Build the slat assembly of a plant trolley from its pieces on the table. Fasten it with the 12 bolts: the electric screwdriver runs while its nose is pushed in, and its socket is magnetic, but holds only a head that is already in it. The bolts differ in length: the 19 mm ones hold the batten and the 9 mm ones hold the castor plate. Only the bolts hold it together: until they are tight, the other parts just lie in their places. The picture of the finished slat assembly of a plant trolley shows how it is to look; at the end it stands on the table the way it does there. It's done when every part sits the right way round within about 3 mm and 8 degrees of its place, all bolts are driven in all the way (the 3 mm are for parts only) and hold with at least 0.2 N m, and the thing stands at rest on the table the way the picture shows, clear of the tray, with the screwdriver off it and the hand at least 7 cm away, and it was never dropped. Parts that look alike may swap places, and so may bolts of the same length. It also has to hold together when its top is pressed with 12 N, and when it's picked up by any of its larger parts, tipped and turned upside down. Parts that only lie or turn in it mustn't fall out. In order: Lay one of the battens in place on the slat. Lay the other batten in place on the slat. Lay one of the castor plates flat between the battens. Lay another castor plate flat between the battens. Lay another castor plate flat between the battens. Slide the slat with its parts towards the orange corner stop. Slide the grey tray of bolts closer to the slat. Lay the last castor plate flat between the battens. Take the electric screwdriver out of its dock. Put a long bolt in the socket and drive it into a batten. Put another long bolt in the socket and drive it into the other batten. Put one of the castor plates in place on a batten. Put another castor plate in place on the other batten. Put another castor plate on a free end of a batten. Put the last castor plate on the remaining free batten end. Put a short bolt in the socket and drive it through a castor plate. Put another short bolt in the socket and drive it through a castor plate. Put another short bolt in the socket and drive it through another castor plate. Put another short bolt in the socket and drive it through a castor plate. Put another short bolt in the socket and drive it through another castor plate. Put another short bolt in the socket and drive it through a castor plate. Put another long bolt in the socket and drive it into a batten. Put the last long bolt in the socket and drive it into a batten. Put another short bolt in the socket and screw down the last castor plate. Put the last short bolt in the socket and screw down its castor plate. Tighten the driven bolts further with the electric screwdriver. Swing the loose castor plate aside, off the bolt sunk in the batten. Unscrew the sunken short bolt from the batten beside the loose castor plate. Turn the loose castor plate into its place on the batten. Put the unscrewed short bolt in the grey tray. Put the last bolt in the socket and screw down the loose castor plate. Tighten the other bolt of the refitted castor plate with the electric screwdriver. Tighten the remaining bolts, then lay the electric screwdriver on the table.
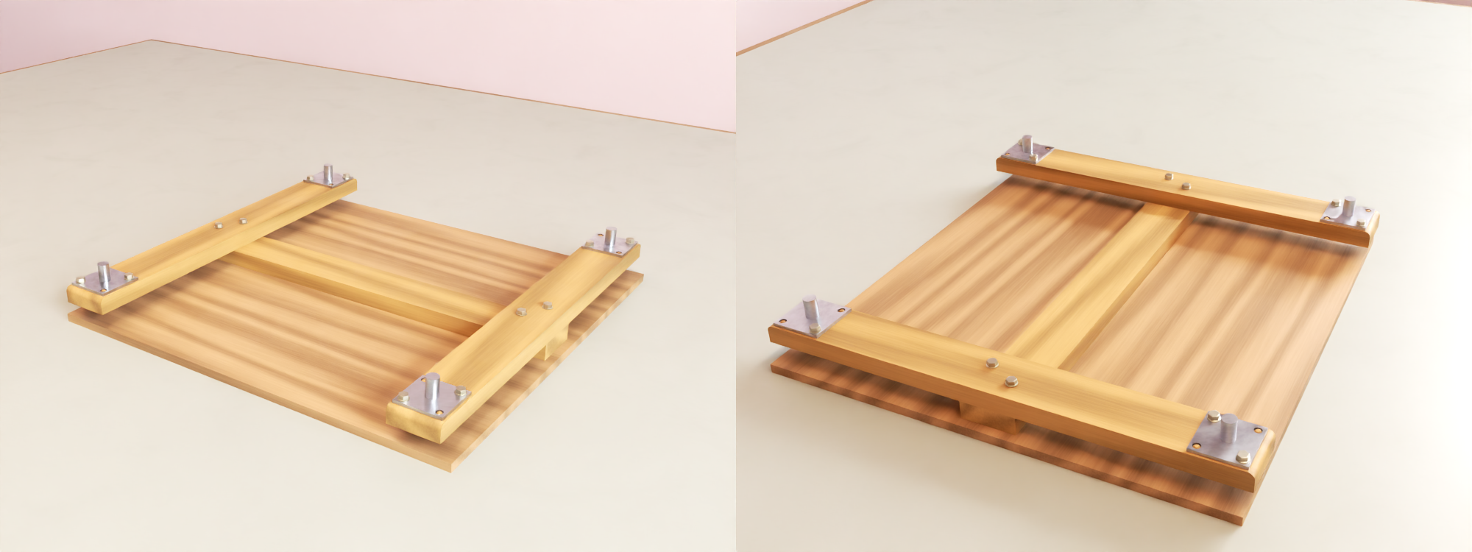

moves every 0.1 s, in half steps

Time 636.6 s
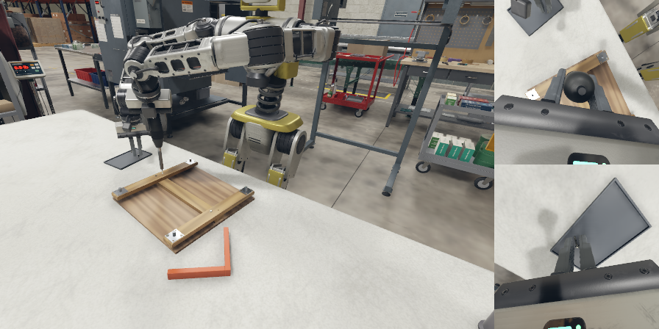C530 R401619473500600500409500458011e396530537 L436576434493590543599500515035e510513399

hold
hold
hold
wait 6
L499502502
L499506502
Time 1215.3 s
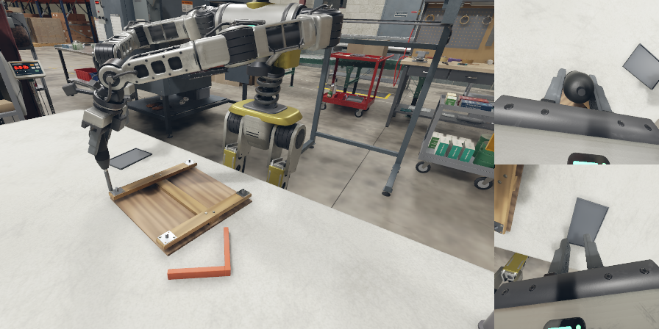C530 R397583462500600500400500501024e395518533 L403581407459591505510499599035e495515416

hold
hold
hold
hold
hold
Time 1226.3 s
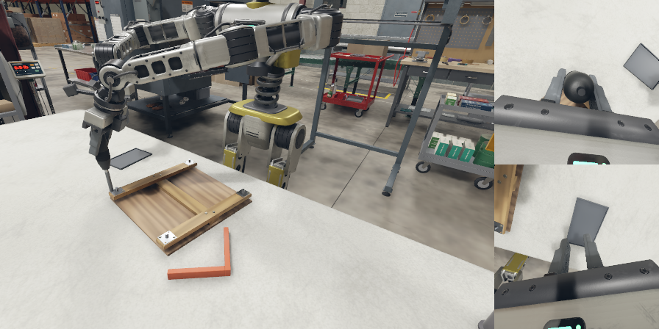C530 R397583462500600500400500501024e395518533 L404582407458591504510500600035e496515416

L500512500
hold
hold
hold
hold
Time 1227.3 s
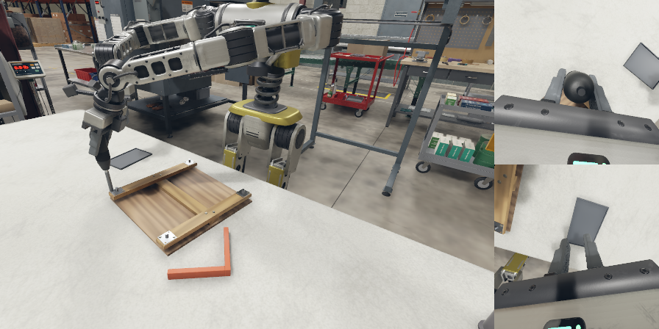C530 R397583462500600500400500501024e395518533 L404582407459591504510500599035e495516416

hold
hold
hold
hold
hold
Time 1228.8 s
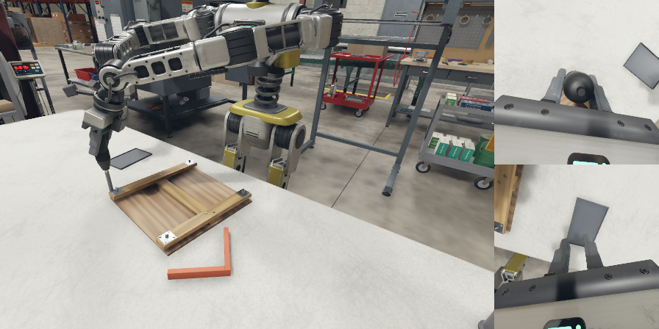C530 R397583462500600500400500501024e395518533 L404582407459591504510500599035e495516416

hold
hold
hold
hold
hold
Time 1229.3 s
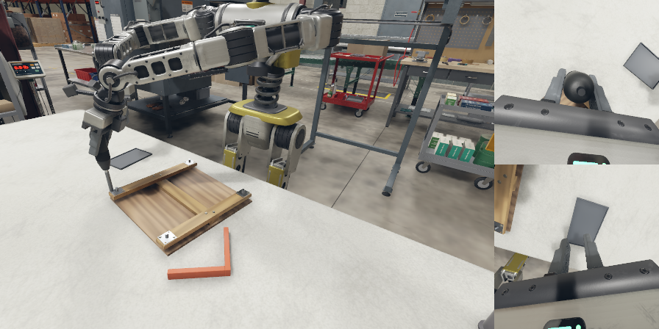C530 R397583462500600500400500501024e395518533 L404582407459591504510500599035e495516416

hold
hold
hold
hold
hold
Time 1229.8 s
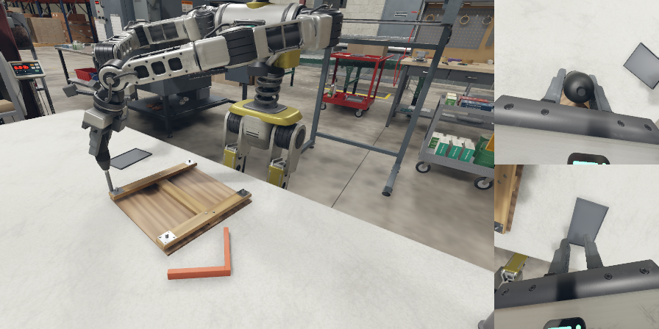C530 R397583462500600500400500501024e395518533 L404582407459591504510500599035e495516416

hold
hold
hold
hold
hold
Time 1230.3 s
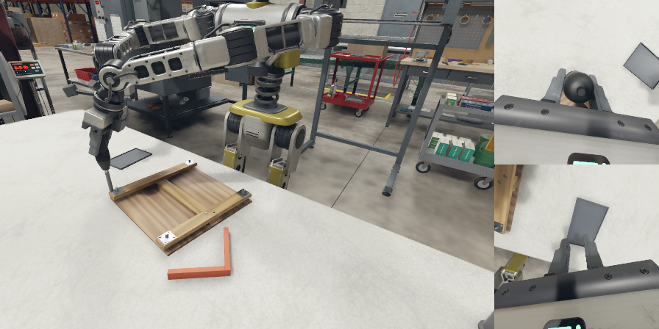C530 R397583462500600500400500501024e395518533 L404582407459591504510500599035e495516416

hold
hold
hold
hold
hold
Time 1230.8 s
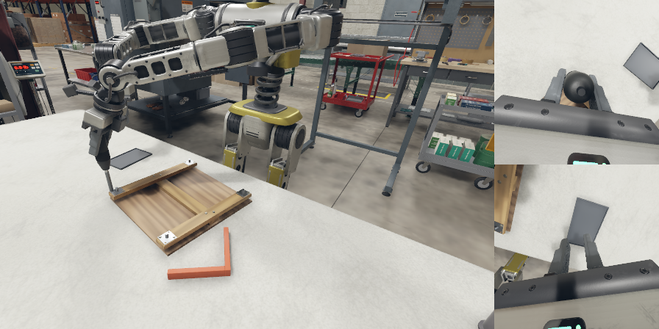C530 R397583462500600500400500501024e395518533 L404582407459591504510500599035e495516416

hold
hold
hold
hold
hold
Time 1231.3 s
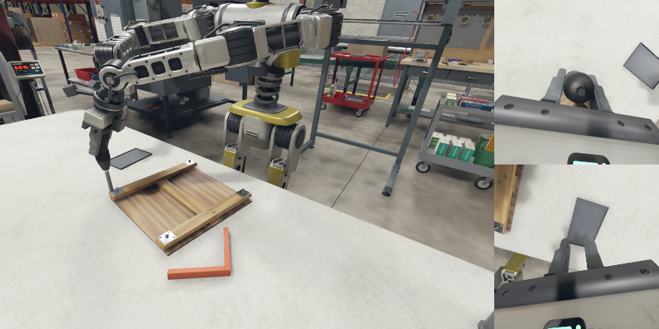C530 R397583462500600500400500501024e395518533 L404582407459591504510500599035e495516416

hold
hold
hold
hold
hold
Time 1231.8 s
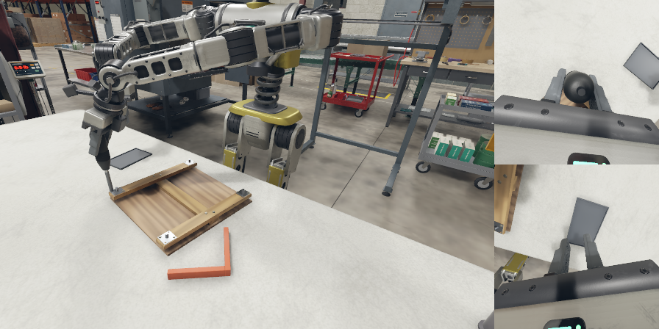C530 R397583462500600500400500501024e395518533 L404582407459591504510500599035e495516416

hold
hold
hold
hold
hold
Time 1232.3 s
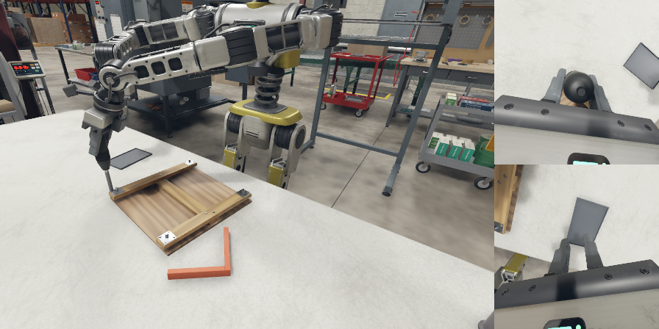C530 R397583462500600500400500501024e395518533 L404582407459591504510500599035e495516416

hold
hold
hold
L502508501
L500500500
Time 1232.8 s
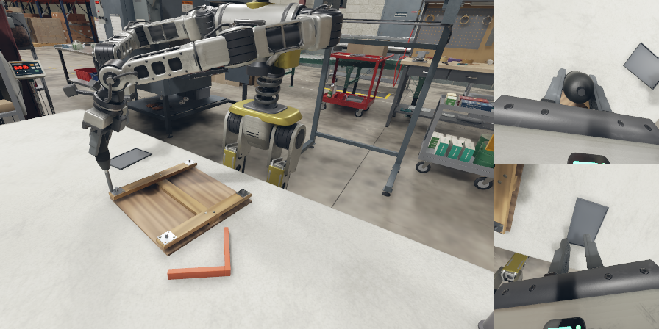C530 R397583462500600500400500501024e395518533 L404582407459591504510500599035e496515416

L503494495503500502500
L511496486512500507500
L519498477519500514500
L525500471525500520500
L529502468529500522500e555526449
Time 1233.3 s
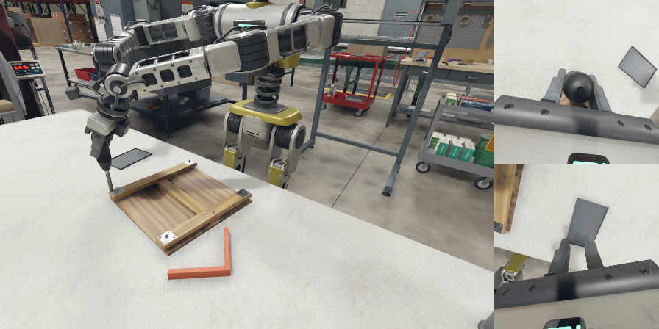C530 R397583462500600500400500501024e395518533 L406581403452587513511491599035e504518406

L529504468529500522500
L524504473523500519500
L516500482516500512500
L509492489510500504500
L502488497
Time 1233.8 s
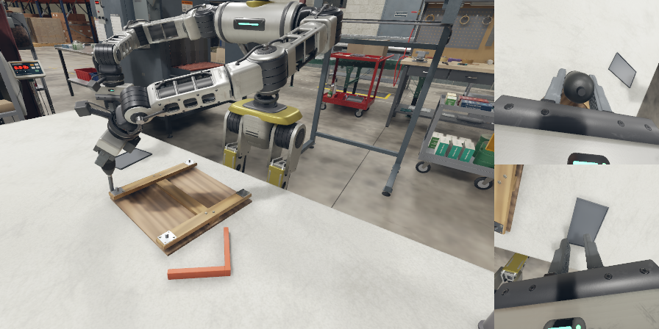C530 R397583462500600500400500501024e395518533 L412582396439573530514472595035e513524400

L500478500
L500468500499500502500
L501462503497502501500
L500466507493506496500
L499476516488510493500
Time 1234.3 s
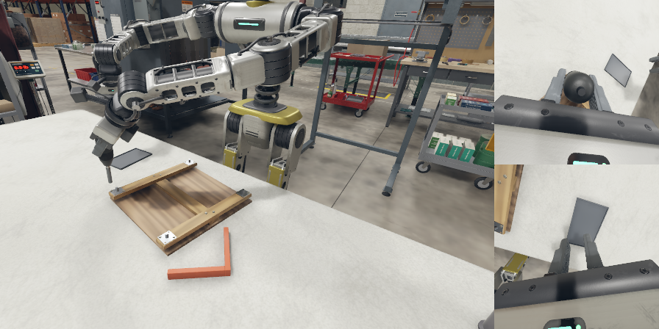C530 R397583462500600500400500501024e395517533 L412575397439573530515473595035e514520398

L499488525481514488500
L499500528476518485500
L498506529474520484500
L499508528476520485500e470474519
L501506524478518486500
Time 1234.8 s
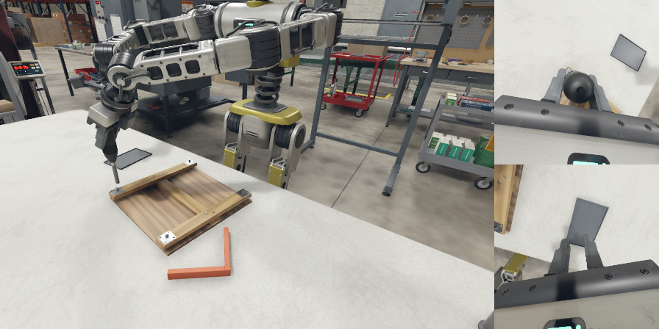C530 R397583462500600500400500501024e395518533 L412574404454586522528491596035e507513402

L502506520481514488500
L500502514486510492500
L500502507491506495500
hold
hold
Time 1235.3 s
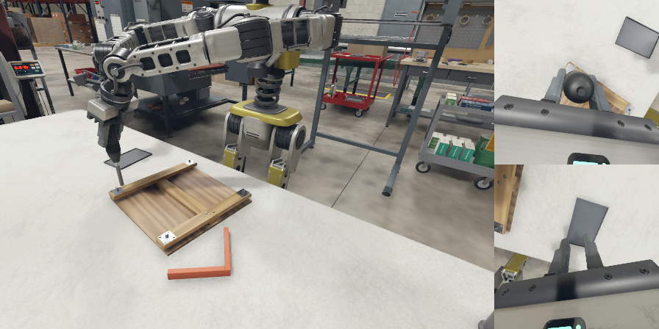C530 R396583462500600500400500501024e395519533 L412576407462591515536499593035e503511405

hold
hold
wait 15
L500504500
L501512503
L501516503
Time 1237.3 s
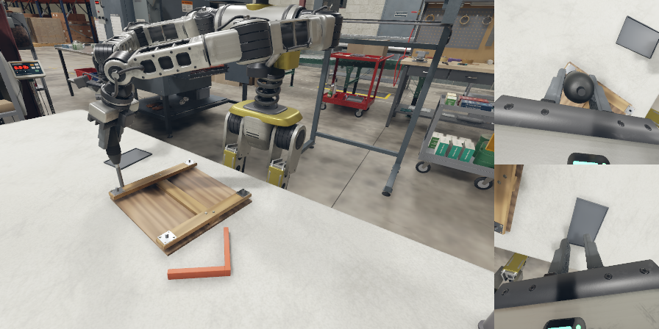C530 R397583462500600500400500501024e395519533 L412578407462591515536499593035e503512405

L501516503
L500512500
L499508502
L499504502
L496502502
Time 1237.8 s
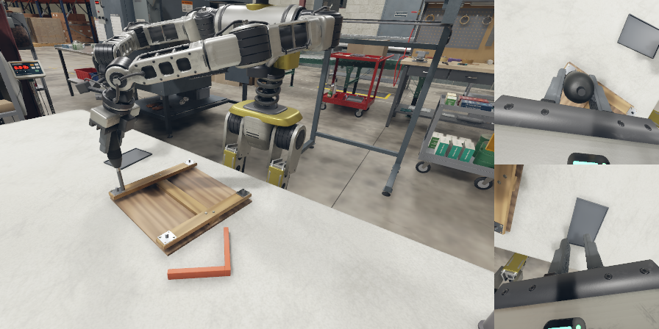C530 R397583462500600500400500501024e395519533 L412580408462591515536499593035e503514406

L500502500
L505502496
L507502497
L503502502
L500502504
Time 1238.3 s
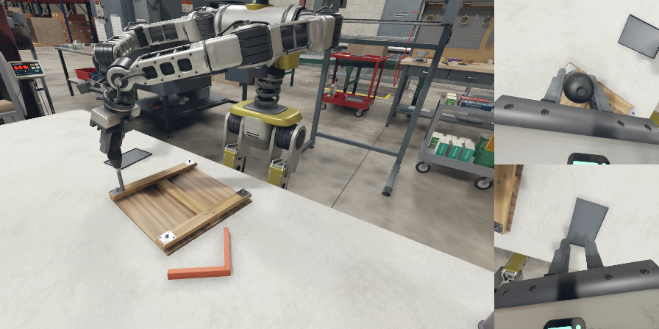C530 R397583462500600500400500501024e395519533 L412580408461591515536500593035e503514405

L497502501
L500502500
L503504502
hold
hold
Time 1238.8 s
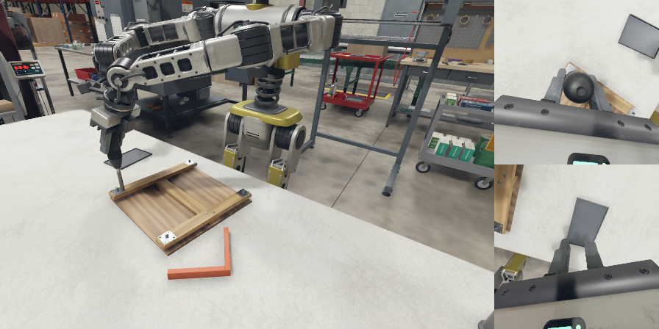C530 R397583462500600500400500501024e395519533 L412580408461591515536500593035e503514405

L501506503
L501512503
L501514503
L501514503
L501514503
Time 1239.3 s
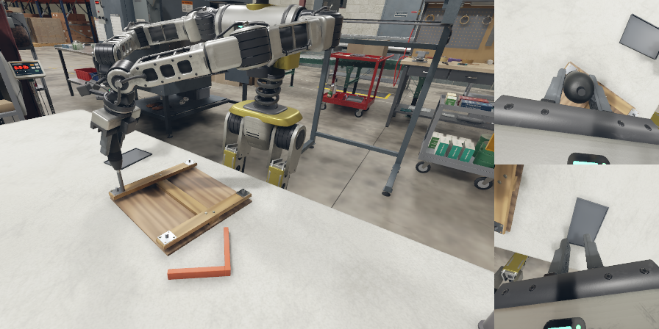C530 R397583462500600500400500501024e395519533 L412582408461591514535500594035e503515406

hold
hold
hold
hold
hold
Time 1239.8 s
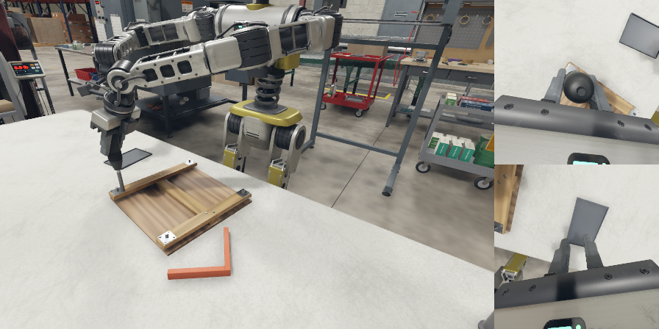C530 R397583462500600500400500501024e395519533 L412582408461591515536500593035e503515406

hold
hold
hold
hold
hold
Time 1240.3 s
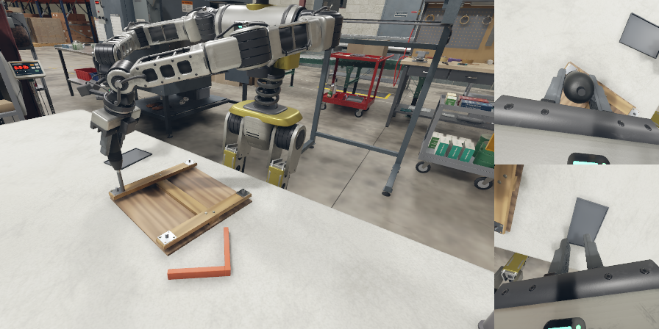C530 R397583462500600500400500501024e395519533 L412582408461591515536500593035e503515406

hold
hold
hold
hold
hold
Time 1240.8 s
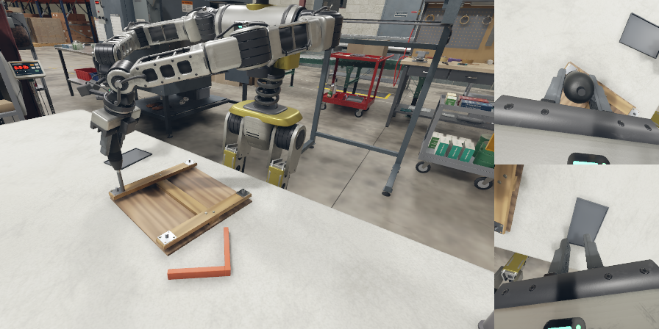C530 R397583462500600500400500501024e395519533 L412582408461591515536500593035e503515406

hold
hold
hold
hold
hold
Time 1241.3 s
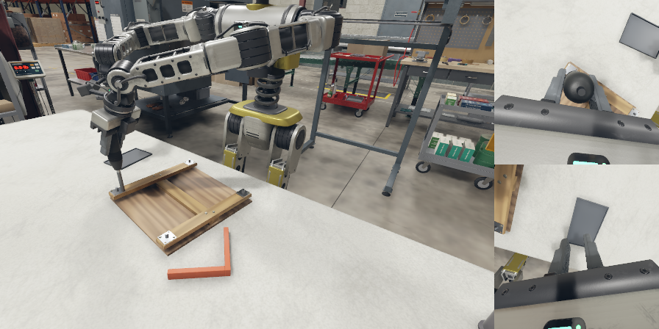C530 R397583462500600500400500501024e395519533 L412582408461591515536500593035e503515406

hold
hold
hold
hold
hold
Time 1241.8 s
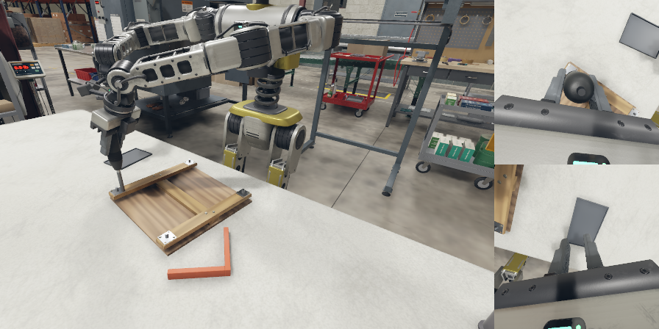C530 R397583462500600500400500501024e395519533 L412582408461591515536500593035e503515406

hold
hold
hold
hold
hold
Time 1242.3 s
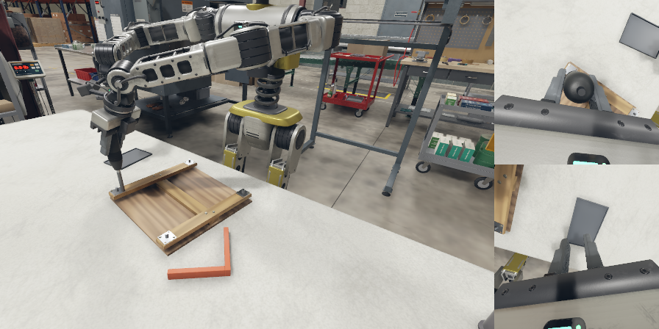C530 R397583462500600500400500501024e395519533 L412582408461591515536500593035e503515406

hold
hold
hold
hold
hold
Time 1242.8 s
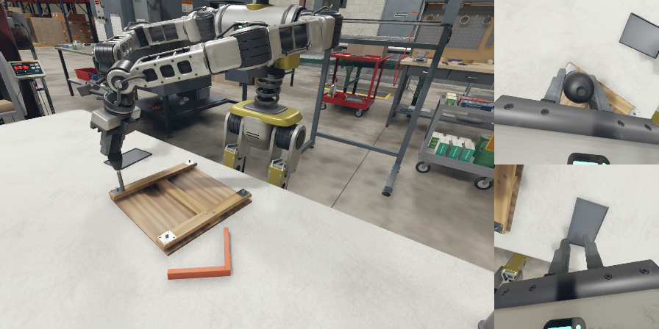C530 R397583462500600500400500501024e395519533 L412582408461591515536500593035e503515406

hold
hold
hold
hold
hold
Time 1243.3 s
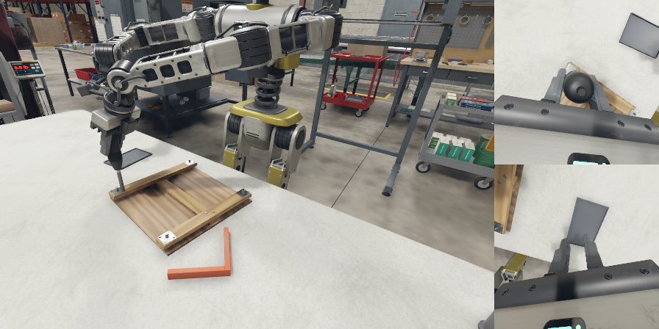C530 R397583462500600500400500501024e395519533 L412582408461591515536500593035e503515406

hold
hold
hold
hold
hold
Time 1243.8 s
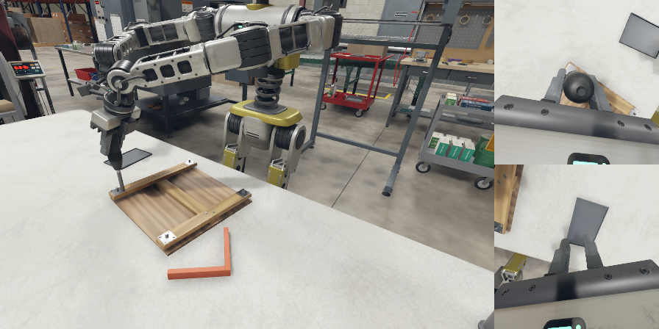C530 R397583462500600500400500501024e395519533 L412582408461591515536500593035e503515406

hold
hold
hold
hold
hold
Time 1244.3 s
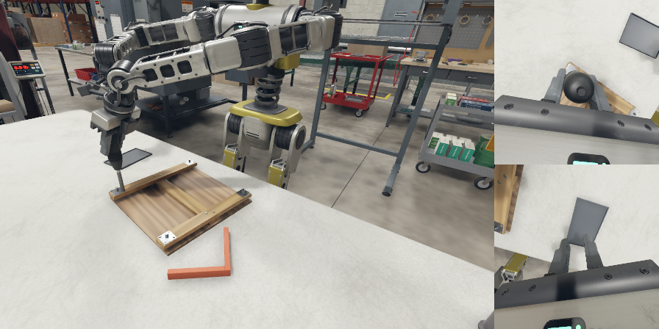C530 R397583462500600500400500501024e395519533 L412582408461591515536500593035e503515406

hold
hold
hold
hold
hold
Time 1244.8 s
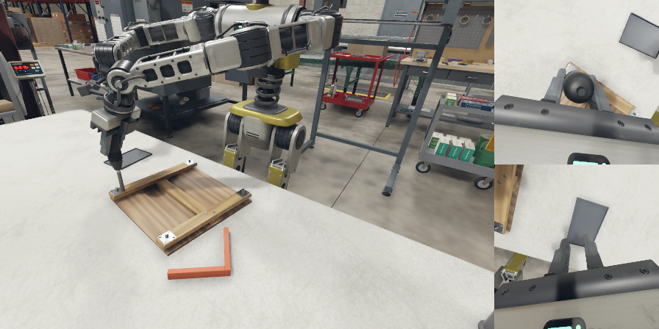C530 R397583462500600500400500501024e395519533 L412582408461591515536500593035e503515406

hold
hold
hold
hold
hold
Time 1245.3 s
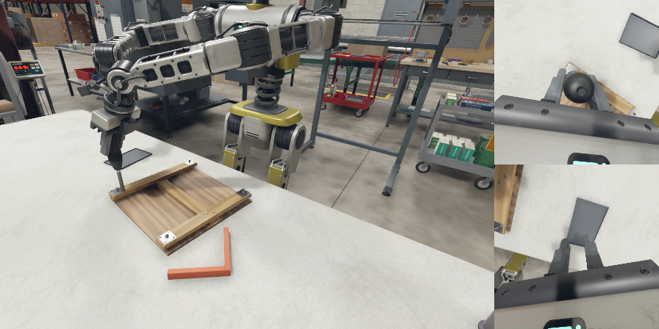C530 R397583462500600500400500501024e395519533 L412582408461591515536500593035e503515406

hold
L502504501
L500498500
L508496498503500507500
L520498494507500516500
